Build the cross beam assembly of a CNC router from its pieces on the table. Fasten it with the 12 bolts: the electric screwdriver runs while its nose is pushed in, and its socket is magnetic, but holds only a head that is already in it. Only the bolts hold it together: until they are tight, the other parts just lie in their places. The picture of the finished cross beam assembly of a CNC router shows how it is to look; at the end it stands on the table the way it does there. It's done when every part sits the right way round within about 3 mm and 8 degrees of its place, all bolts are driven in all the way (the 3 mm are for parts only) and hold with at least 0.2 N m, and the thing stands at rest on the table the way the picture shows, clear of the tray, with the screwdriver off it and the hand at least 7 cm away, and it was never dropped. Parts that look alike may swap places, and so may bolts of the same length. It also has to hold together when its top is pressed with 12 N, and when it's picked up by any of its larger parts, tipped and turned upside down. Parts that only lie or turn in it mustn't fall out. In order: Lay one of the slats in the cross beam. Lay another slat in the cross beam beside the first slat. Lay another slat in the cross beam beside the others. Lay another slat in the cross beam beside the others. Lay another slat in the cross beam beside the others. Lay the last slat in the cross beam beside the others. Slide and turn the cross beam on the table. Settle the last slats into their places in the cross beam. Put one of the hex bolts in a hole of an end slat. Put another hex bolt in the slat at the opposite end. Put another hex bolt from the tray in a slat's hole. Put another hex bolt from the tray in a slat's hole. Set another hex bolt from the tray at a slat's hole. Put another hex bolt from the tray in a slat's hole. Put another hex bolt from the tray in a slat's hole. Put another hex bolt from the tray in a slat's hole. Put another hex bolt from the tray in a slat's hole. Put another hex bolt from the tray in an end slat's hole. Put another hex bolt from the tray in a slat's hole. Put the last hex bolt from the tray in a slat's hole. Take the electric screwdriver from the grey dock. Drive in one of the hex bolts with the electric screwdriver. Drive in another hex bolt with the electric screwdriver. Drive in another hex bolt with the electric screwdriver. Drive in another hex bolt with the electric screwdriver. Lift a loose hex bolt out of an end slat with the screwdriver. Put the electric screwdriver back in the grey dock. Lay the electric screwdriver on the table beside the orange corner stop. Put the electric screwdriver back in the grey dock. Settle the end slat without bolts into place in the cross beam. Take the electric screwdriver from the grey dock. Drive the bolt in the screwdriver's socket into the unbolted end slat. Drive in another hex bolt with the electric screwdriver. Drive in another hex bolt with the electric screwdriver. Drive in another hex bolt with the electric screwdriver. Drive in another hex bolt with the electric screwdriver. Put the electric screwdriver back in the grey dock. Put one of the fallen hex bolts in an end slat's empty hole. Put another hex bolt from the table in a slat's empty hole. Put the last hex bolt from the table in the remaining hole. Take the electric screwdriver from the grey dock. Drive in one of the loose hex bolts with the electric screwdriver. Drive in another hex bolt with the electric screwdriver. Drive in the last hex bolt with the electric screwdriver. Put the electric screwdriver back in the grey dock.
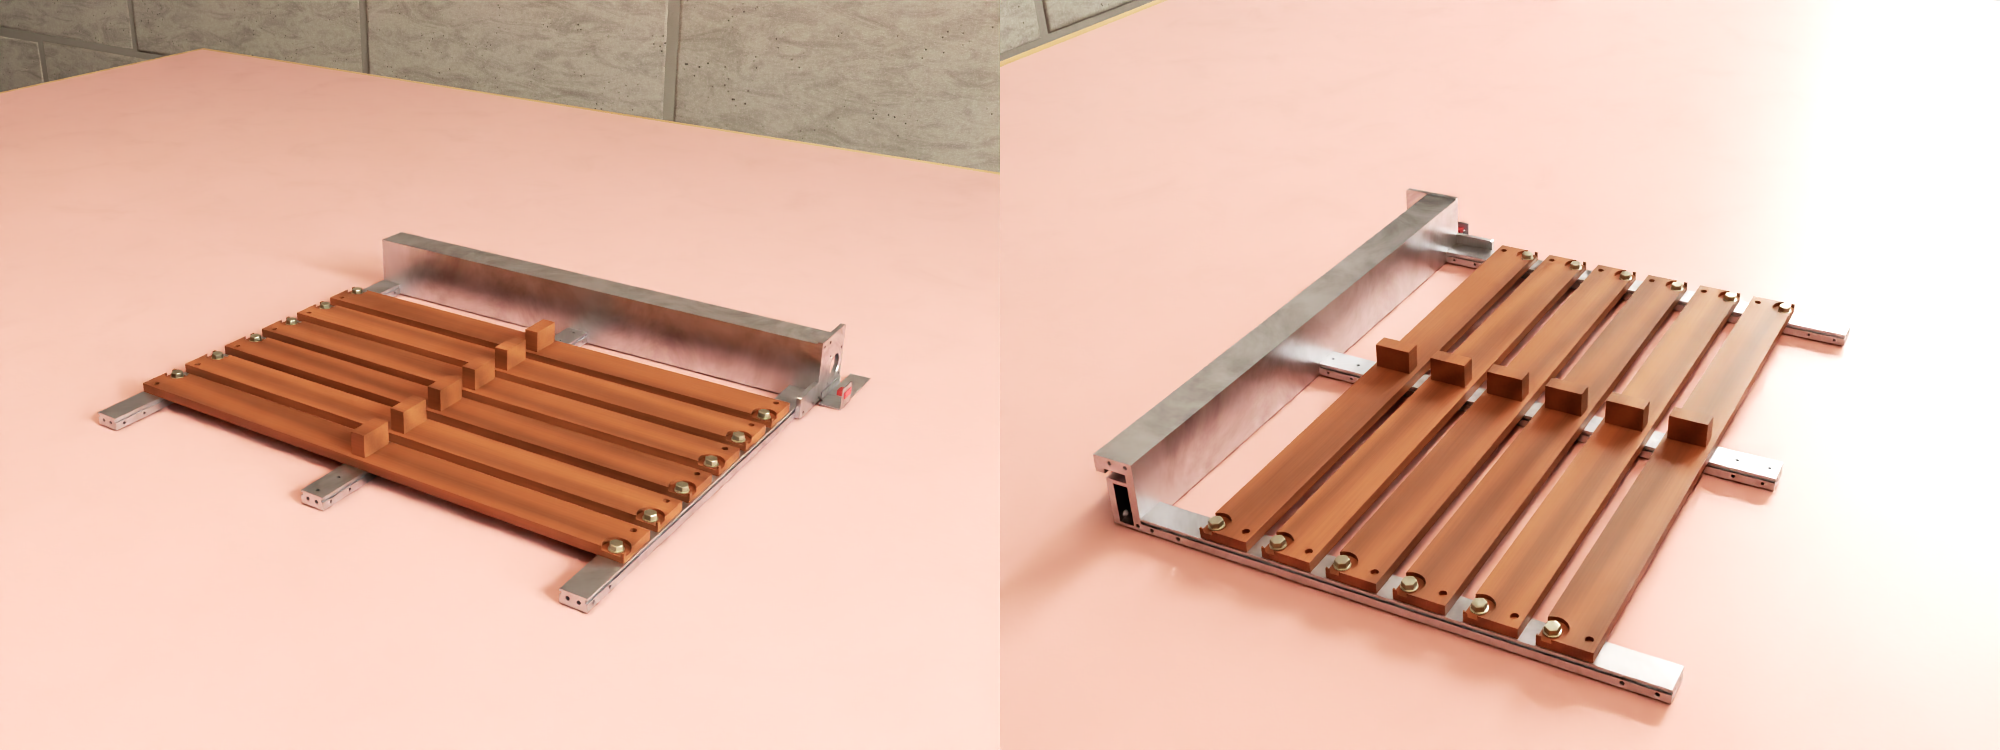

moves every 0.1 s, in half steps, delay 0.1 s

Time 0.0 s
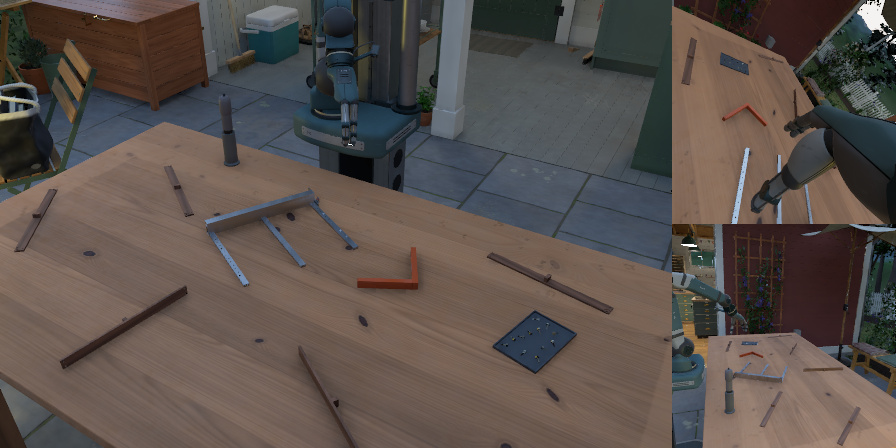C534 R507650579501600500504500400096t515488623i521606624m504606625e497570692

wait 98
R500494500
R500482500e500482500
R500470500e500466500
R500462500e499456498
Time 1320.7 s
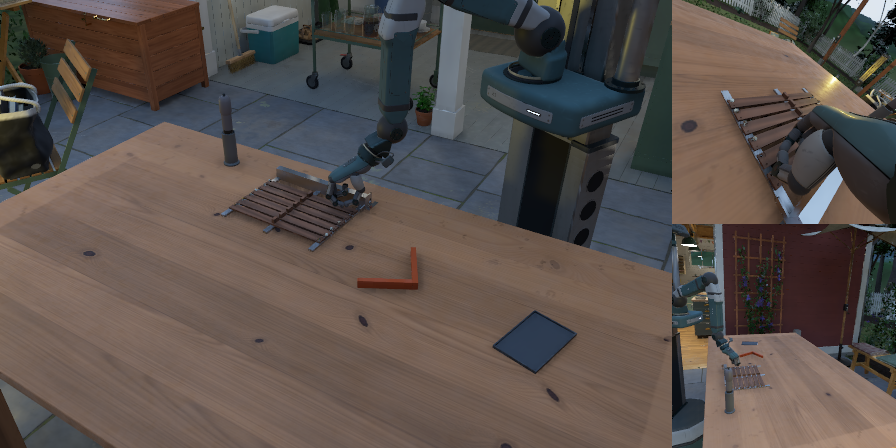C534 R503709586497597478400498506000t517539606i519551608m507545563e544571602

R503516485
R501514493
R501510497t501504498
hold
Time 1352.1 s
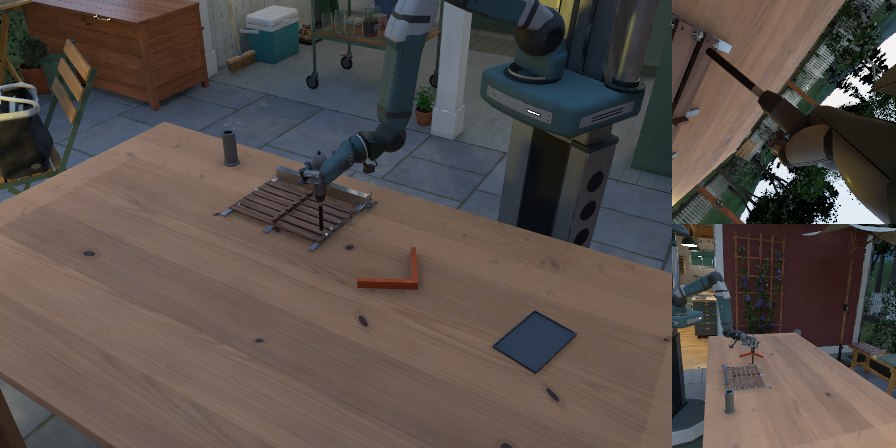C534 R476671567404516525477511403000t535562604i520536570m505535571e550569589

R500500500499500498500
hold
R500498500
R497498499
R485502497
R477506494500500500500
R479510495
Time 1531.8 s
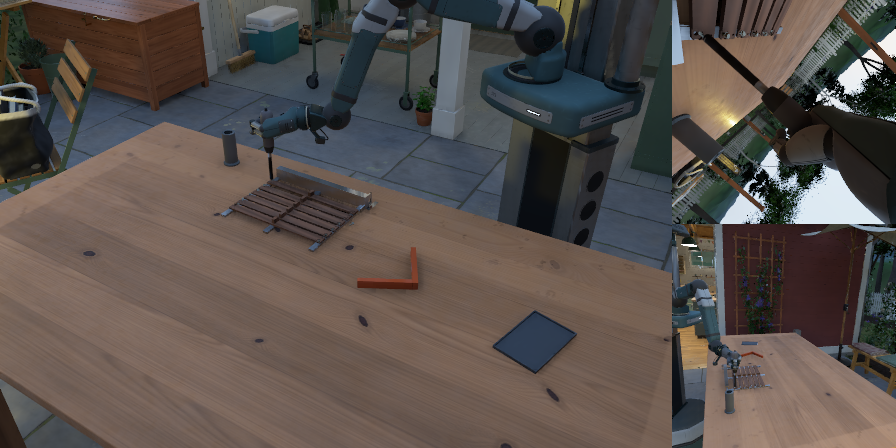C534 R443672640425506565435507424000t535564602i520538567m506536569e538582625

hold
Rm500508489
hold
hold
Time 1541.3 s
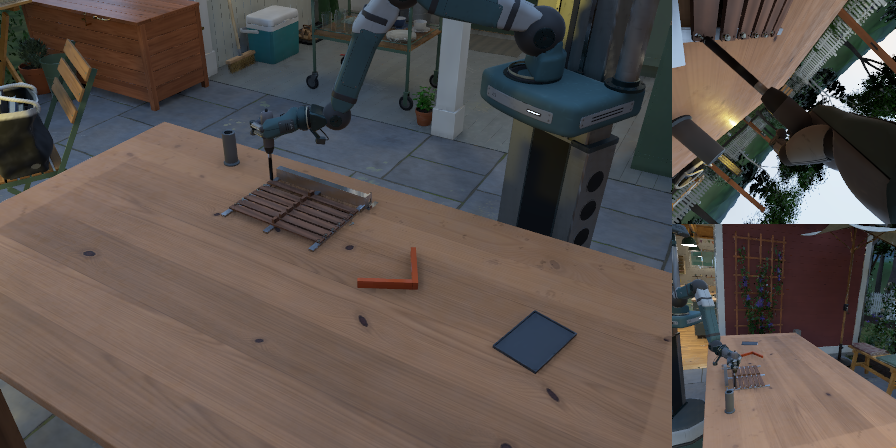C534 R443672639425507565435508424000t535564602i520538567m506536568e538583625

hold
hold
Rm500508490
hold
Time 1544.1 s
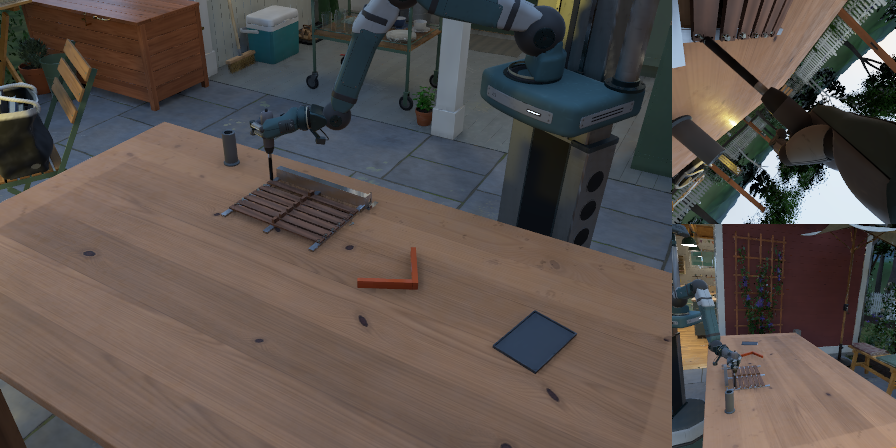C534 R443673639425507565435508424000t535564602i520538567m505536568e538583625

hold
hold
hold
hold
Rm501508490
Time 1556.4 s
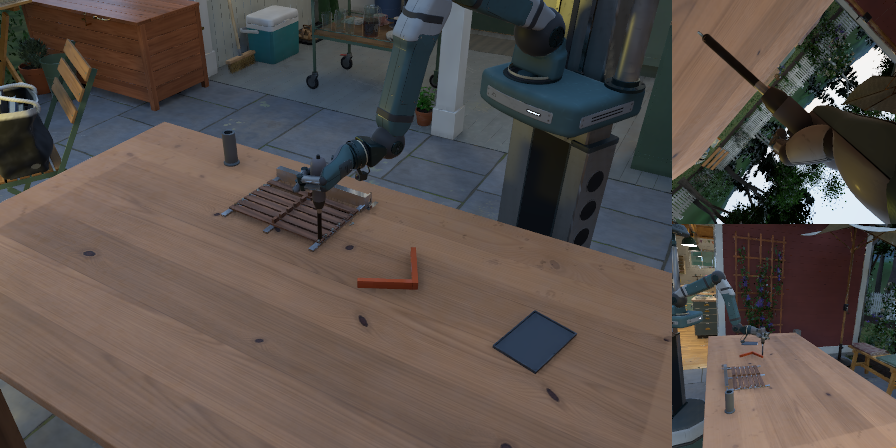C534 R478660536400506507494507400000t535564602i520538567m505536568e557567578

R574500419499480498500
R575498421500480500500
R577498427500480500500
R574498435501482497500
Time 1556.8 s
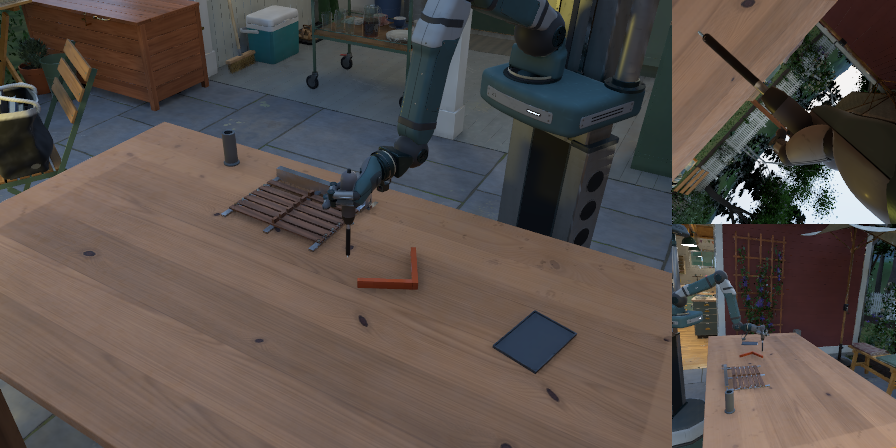C534 R492660521400506494506507400000t535564602i520538567m505536568e562567572

R565502444499484498500
R555510454500486500500
R539518467500490500500
R522524481
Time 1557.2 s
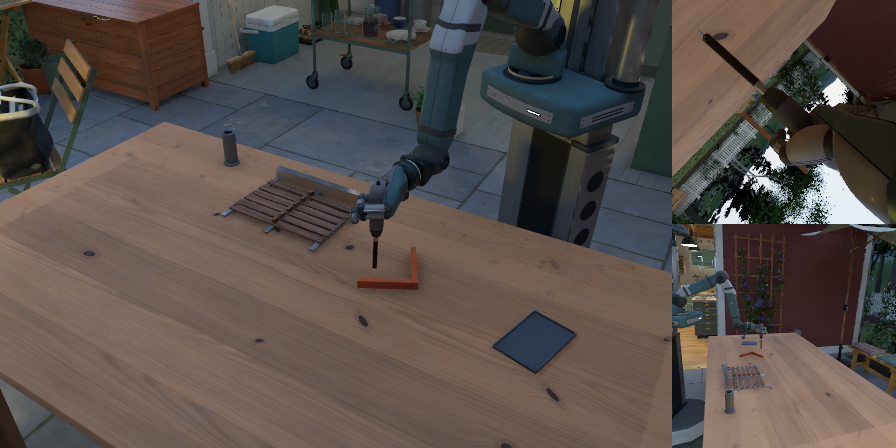C534 R505661510402506484517507402000t535564602i520538567m505536568e568567565

R509522491
R504512495501498497500
hold
hold
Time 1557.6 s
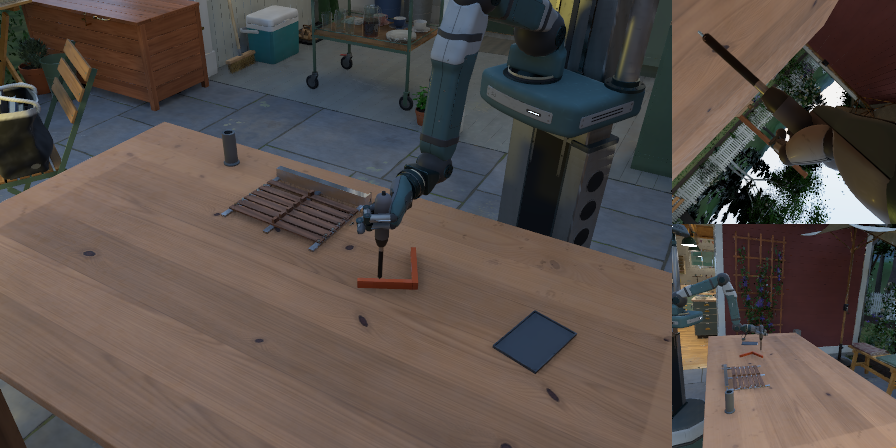C534 R506665508402506482518507402000t535564602i520538567m505536568e568570562

hold
hold
Ri500507491
hold
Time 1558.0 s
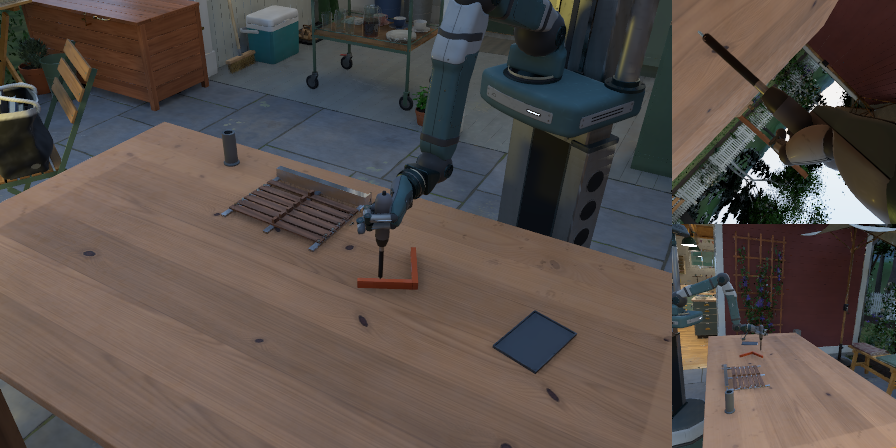C534 R507665508402506482518507402000t535564602i520538567m505536568e568570563

hold
Rm501508490
hold
hold
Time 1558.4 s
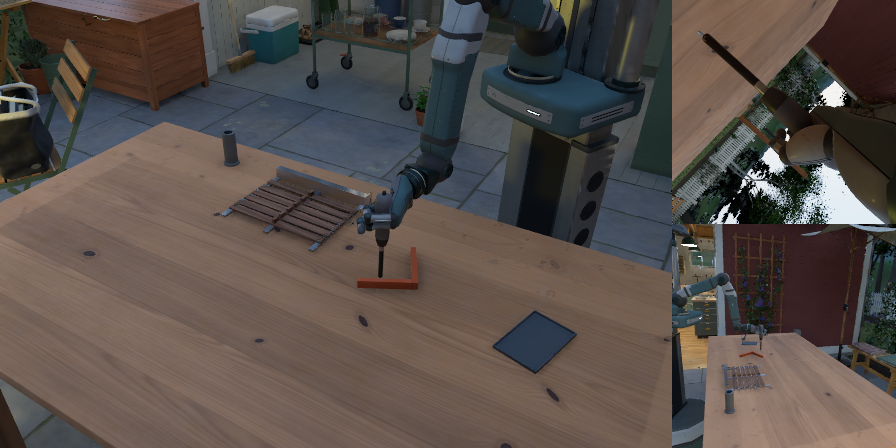C534 R507665508402506482518507402000t535564602i520538567m506536568e568570563

hold
hold
hold
hold
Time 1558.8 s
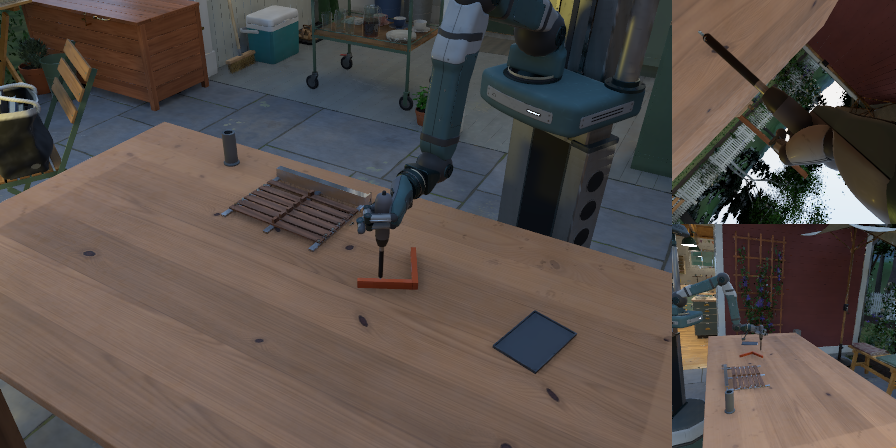C534 R507665508402506482518507402000t535564602i520538567m506536569e568570563

hold
hold
Rm500508490
hold
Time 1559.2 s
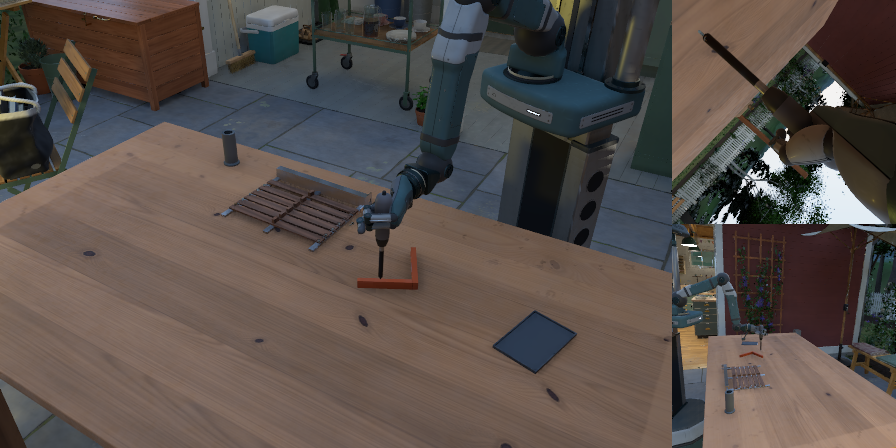C534 R507665508402506482518507402000t535564602i520538567m506536569e568570563

hold
hold
hold
hold
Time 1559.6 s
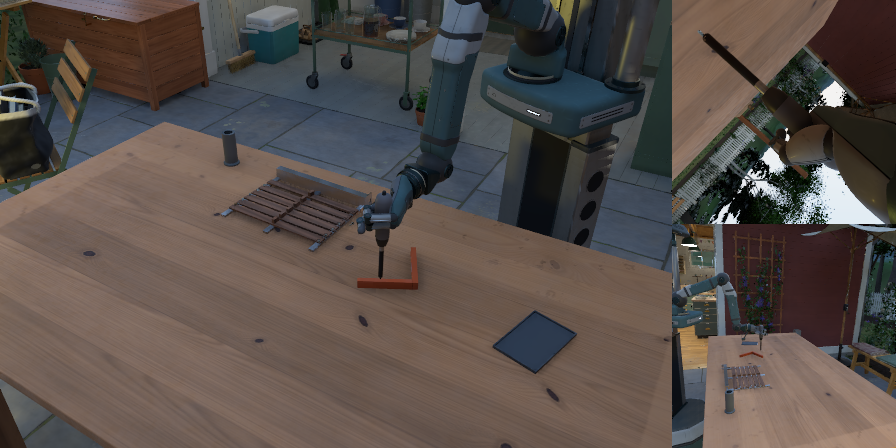C534 R507665508402506482518507402000t535564602i520538567m506536569e568570563

Rm500508489
hold
hold
hold
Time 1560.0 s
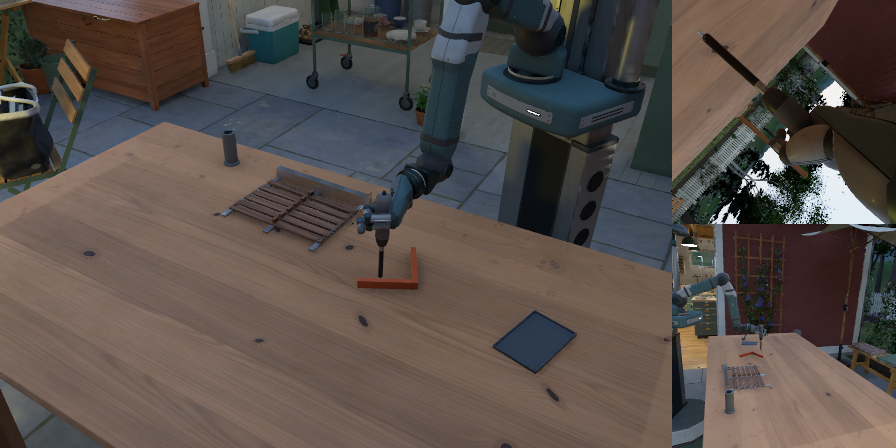C534 R507665508402506482518507402000t535564602i520538567m506536568e568570563

hold
hold
hold
hold
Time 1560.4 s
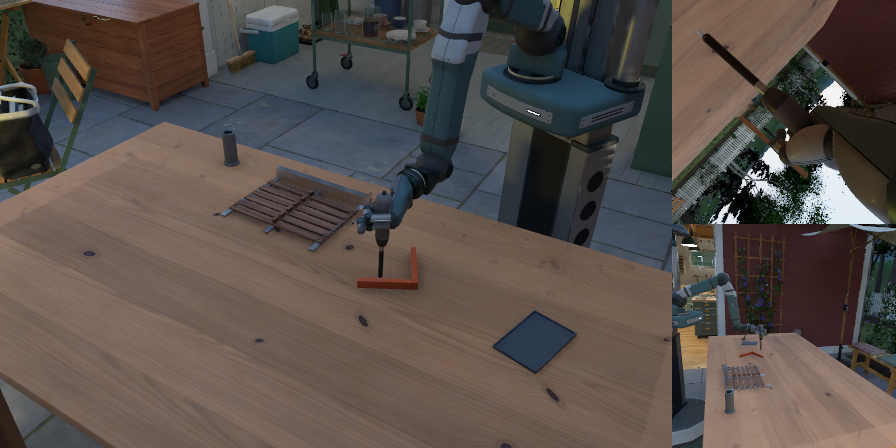C534 R507665508402506482518507402000t535564602i520538567m506536568e568570563

hold
hold
hold
hold
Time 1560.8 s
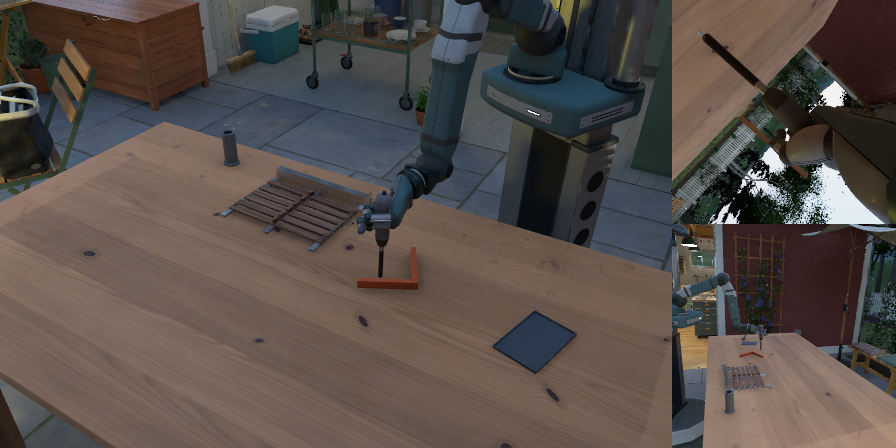C534 R507665508402506482518507402000t535564602i520538567m506536568e568570563

hold
hold
hold
hold
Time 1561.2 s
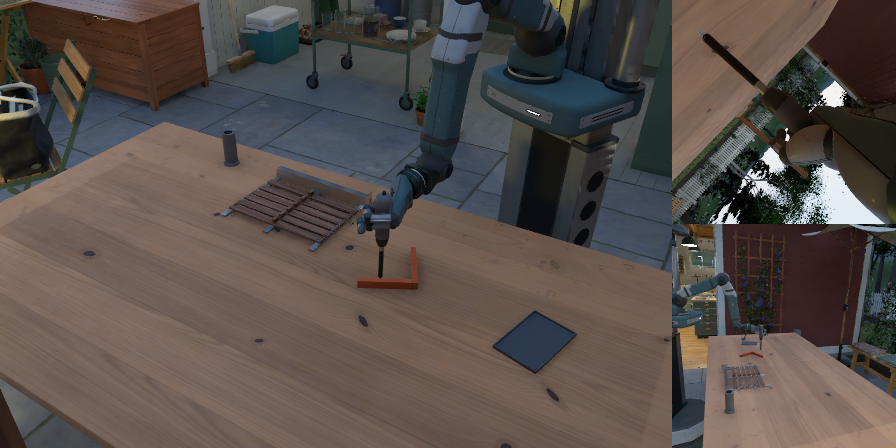C534 R507665508402506482518507402000t535564602i520538567m506536568e568570563

hold
Rm499508490
hold
hold
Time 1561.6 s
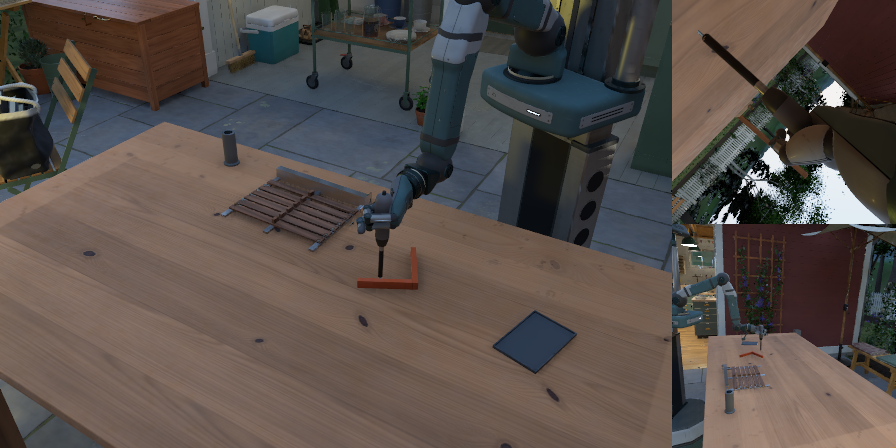C534 R507665508402506482518507402000t535564602i520538567m505536568e568570563

hold
R499500510502502499500
R497504529502504499500m501508490
R496504539500506500500
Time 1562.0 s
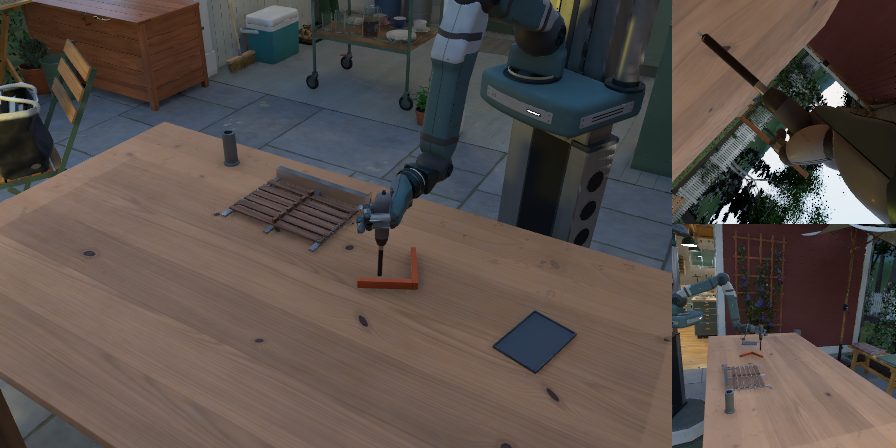C534 R506665510402506483518508402000t535564602i520538567m505536569e568570563

R497504536499506498500
R495502525
R498500513
Ri501507491
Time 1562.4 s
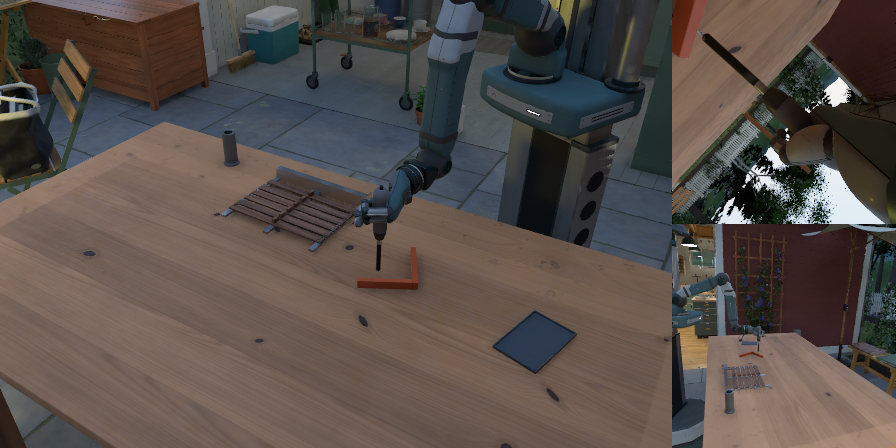C534 R506666516401506486515507401000t535564602i520538567m505536569e566570565

hold
hold
hold
hold
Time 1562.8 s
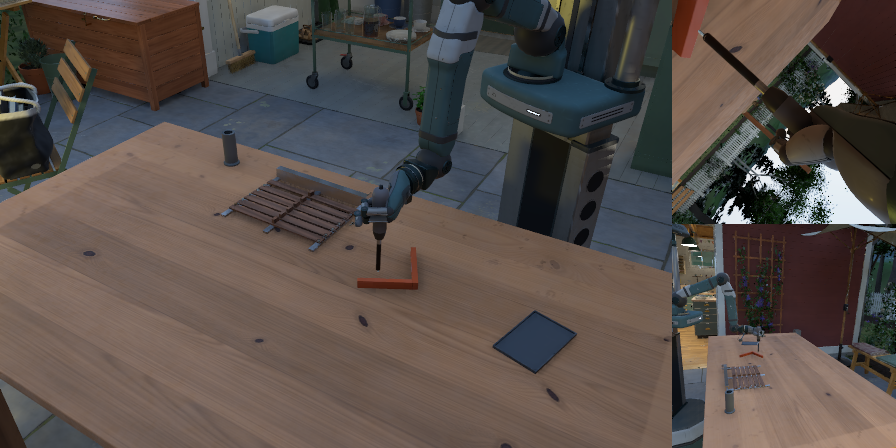C534 R506666516401506486514507401000t535564602i520538567m506536569e566570565

hold
hold
hold
Rm500508489
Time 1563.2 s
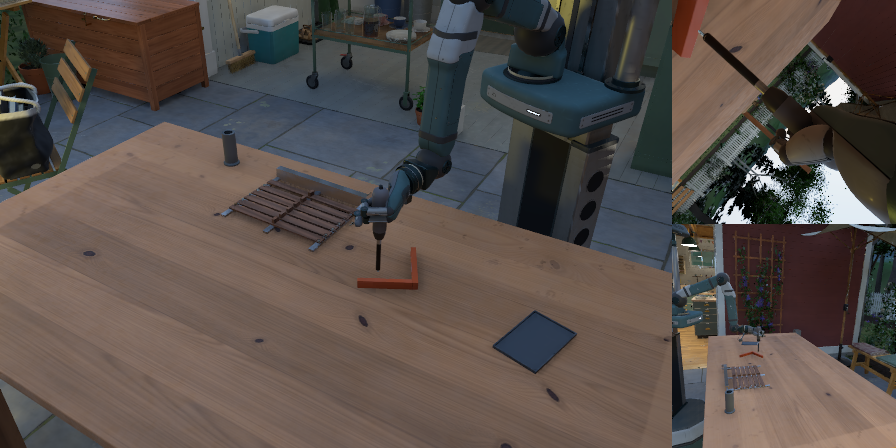C534 R505666516401506486514507401000t535564602i520538567m506536569e566570565

hold
hold
hold
hold
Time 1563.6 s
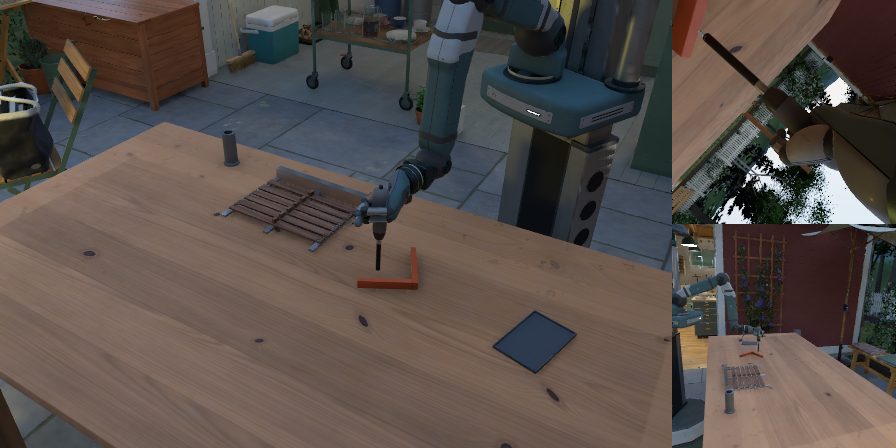C534 R505666516401506486514507401000t535564602i520538567m506536568e566570565

hold
Ri500507491
hold
hold
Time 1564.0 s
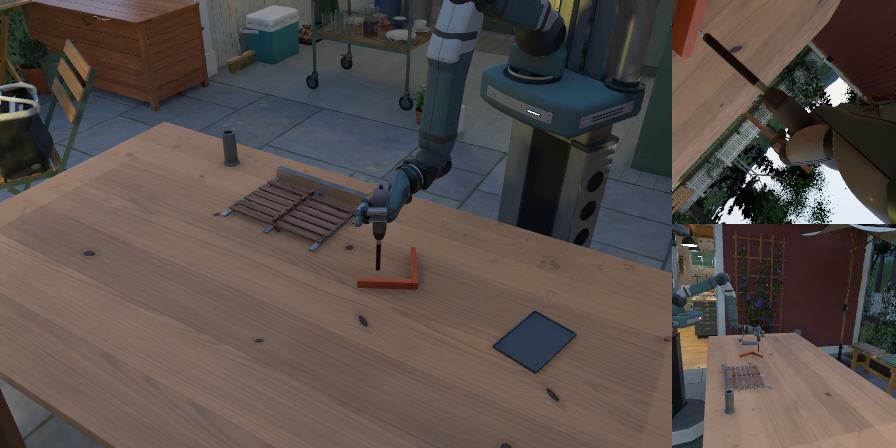C534 R505666516401506486514507401000t535564602i520538567m506536568e566570565

hold
hold
hold
hold
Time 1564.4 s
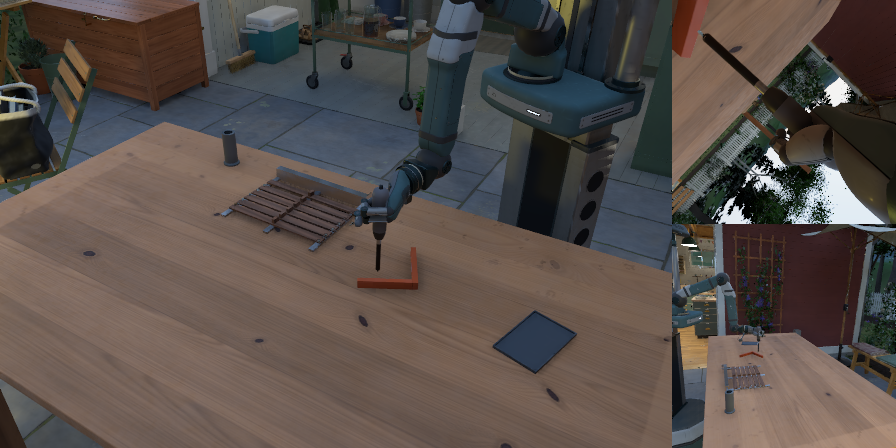C534 R505666516401506486514507401000t535564602i520538567m505536568e566570565

hold
hold
hold
hold
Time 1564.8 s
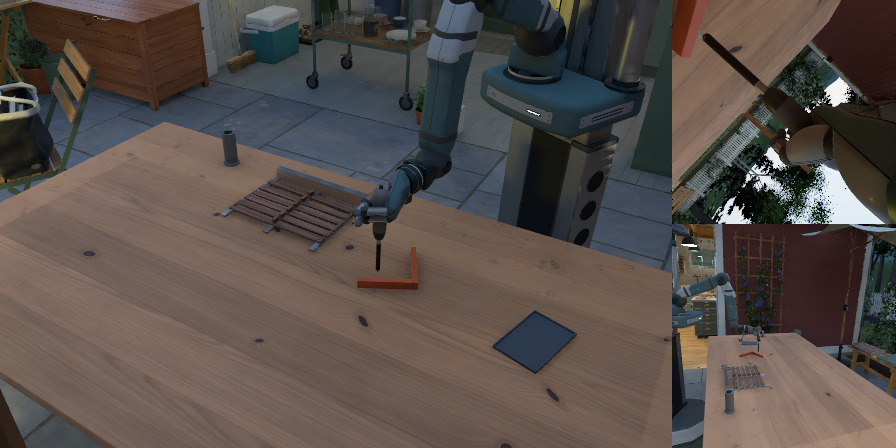C534 R505666516401506486514507401000t535564602i520538567m505536568e566570565

hold
hold
hold
hold
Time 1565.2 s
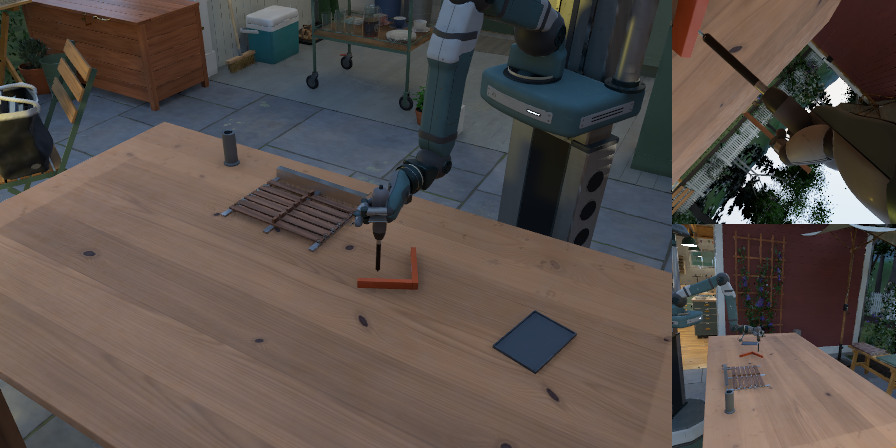C534 R505666516401506486514507401000t535564602i520538567m505536568e566570565

hold
hold
hold
hold
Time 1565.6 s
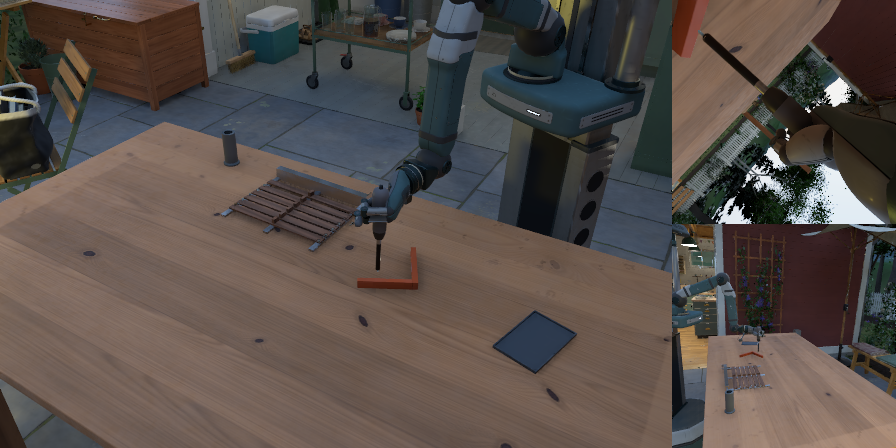C534 R505666516401506486514507401000t535564602i520538567m505536568e566570565

hold
hold
Rm500508490
hold
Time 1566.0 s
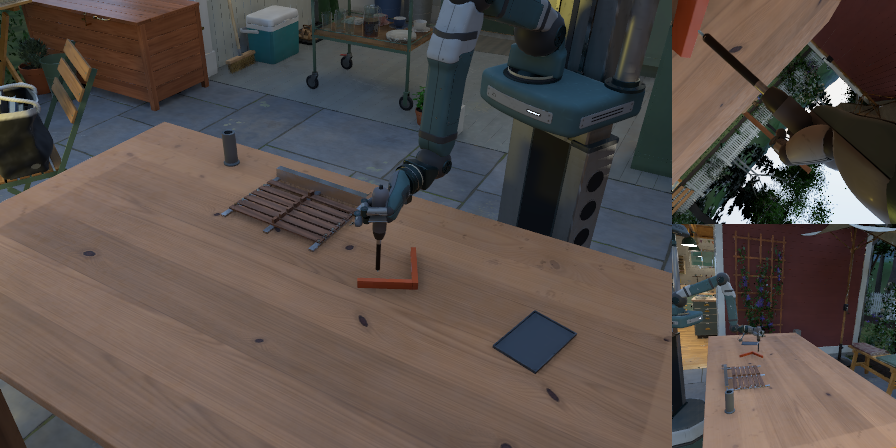C534 R505666516401506486514507401000t535564602i520538567m505536568e566570565

hold
hold
hold
hold
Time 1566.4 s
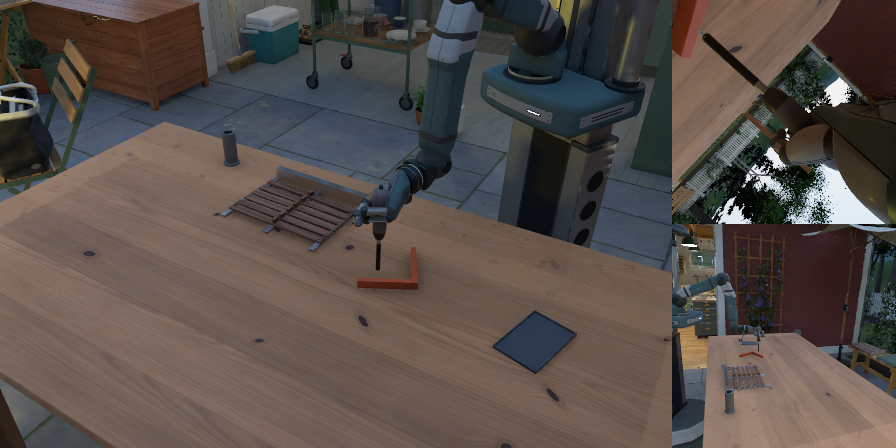C534 R505666516401506486514507401000t535564602i520538567m505536569e566570565

hold
hold
R500500496
R500504484498498501500
